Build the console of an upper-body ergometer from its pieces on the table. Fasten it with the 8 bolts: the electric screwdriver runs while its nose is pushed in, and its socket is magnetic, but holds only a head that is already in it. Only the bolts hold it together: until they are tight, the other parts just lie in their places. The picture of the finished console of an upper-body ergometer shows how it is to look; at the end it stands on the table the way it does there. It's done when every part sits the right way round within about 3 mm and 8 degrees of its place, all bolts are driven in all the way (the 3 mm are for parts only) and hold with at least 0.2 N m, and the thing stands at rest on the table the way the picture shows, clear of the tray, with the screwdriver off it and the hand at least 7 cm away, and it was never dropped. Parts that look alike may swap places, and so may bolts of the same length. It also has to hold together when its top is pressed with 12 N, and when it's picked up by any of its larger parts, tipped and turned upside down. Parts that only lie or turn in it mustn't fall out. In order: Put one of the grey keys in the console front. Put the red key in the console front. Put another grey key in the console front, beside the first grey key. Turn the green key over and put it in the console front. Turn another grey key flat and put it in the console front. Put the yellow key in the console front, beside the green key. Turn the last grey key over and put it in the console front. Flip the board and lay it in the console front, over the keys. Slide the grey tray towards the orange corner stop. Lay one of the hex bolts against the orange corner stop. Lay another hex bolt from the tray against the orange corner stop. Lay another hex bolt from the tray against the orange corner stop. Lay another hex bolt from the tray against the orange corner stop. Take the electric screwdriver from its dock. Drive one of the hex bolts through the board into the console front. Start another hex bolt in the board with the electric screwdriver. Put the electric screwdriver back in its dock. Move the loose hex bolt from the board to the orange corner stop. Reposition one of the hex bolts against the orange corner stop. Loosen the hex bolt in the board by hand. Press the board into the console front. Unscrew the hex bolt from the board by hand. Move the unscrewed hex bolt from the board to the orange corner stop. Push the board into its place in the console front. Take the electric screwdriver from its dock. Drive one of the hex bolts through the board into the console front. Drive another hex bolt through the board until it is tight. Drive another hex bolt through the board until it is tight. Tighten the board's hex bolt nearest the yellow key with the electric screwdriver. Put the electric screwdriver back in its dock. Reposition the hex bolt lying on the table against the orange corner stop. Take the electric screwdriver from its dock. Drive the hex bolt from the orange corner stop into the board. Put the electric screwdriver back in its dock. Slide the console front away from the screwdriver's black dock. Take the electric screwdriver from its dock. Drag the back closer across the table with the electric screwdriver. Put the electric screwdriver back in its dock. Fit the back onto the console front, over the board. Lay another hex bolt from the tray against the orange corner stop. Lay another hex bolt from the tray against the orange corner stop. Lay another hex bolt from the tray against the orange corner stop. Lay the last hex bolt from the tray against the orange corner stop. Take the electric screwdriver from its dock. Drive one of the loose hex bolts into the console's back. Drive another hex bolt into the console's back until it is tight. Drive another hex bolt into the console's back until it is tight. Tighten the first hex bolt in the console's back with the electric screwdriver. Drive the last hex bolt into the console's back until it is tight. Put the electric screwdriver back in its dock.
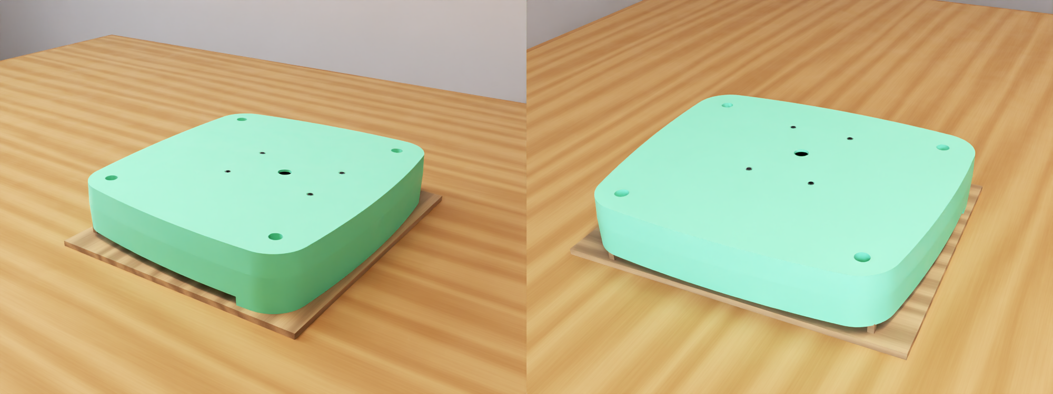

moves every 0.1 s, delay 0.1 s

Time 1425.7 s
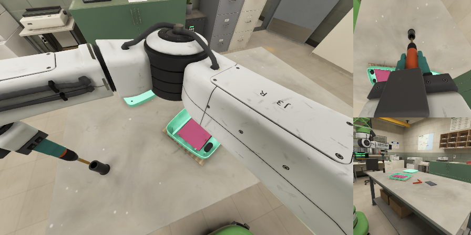C556 R416582278500600501407499535030e500531296 E480556

hold
hold
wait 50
R500505500
R499515500
R499523500
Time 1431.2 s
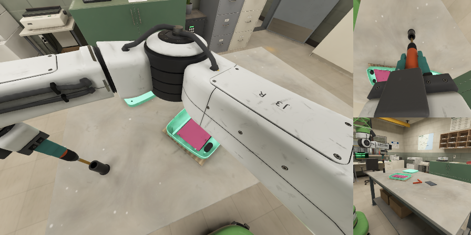C556 R416585278500600501407499536030e500532296 E480556

R499526501
R500527501
R501529500
R501528499e501513498
R501527499
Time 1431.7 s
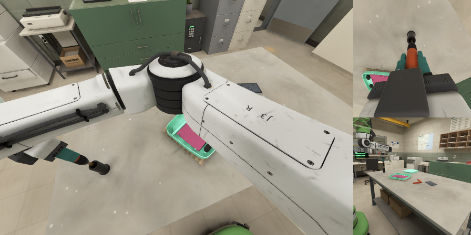C556 R416599278500600501407499536030e500540295 E480556

R500524500
R500521500
R500513500
hold
hold
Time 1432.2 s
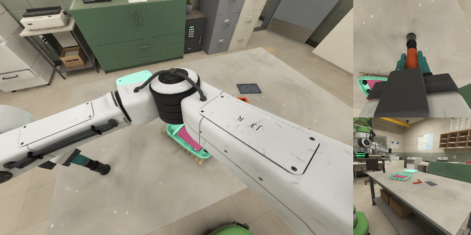C556 R415611280500600501407499536030e500547296 E480556

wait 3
R500500500
R500502500
R501504500
R501504500
hold
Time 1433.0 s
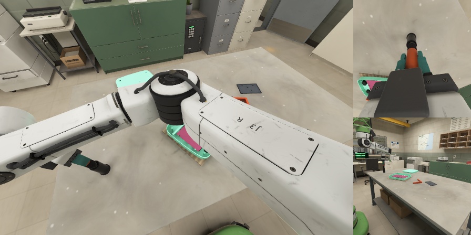C556 R415612280500600501407499536030e500548296 E480556

hold
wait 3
R499500500500500500514
hold
hold
R500500500
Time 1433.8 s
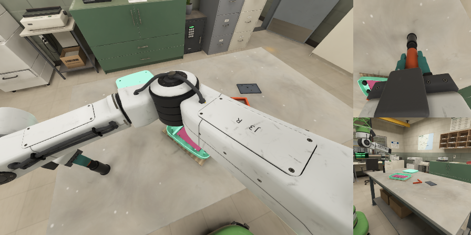C556 R415612280501600501407500536030e499548296 E480556

hold
hold
hold
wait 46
R500498500
R500488500
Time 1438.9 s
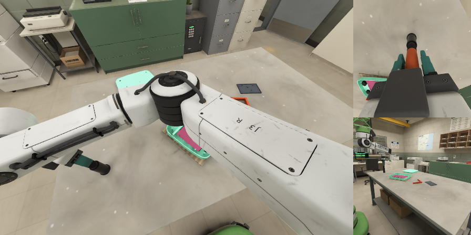C556 R415612280500600501407500536044e500548296 E480556

R501476500e501485505
R501462500
R501455502500500500486
R506462510500504500500
R513477521501510500500
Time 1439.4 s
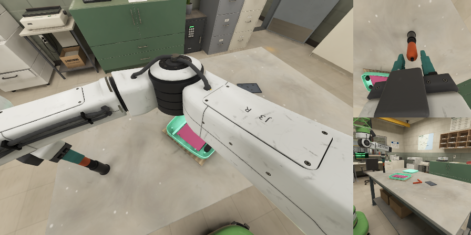C556 R416598278500600501407499535044e500540296 E480556

R520494532501515500500e522495516
R524505539501517500500
R527512543501519500500
R528513543501519500500
R531514541501519500500
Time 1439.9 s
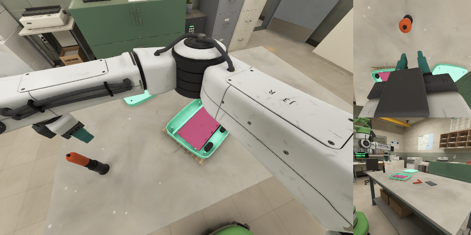C556 R428594297500600503421498561030e515538305 E480556

R533512539501519501500e534506513
R535511537501519501500
R535511536501519500500
R536514534501519500500
R538513534501519500500e535508507
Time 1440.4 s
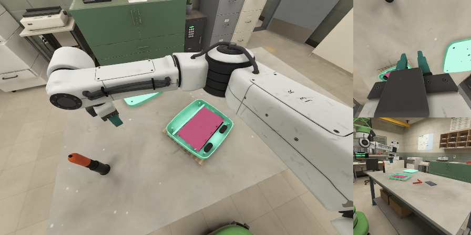C556 R443602317500600504444497582030e529543312 E480556

R540513532501519500500
R541513530501519500500
R541513527500519500500e536509503
R542512526500519501500
R544512525501520501500
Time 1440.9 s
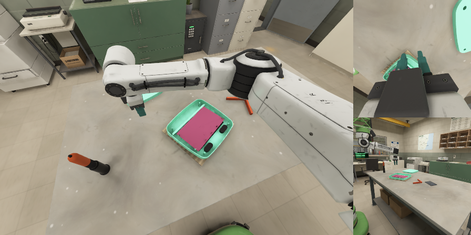C556 R466609335502600505478496598030e551549314 E480556

R545513523501520500500
R546513520500520500500e536508496
R546512518500519500500
R548511516500519500500
R548512513500520500500
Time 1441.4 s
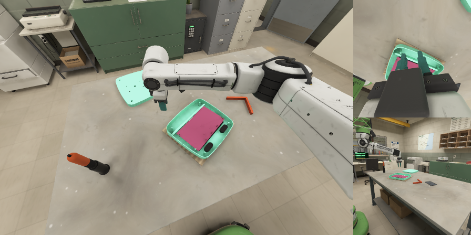C556 R490615343502600505514495599030e571554309 E480556

R548513511500521501500e537509488
R547514509500520501500
R549514508500520501500
R552515506500521500500
R552512503500521500500e536510480
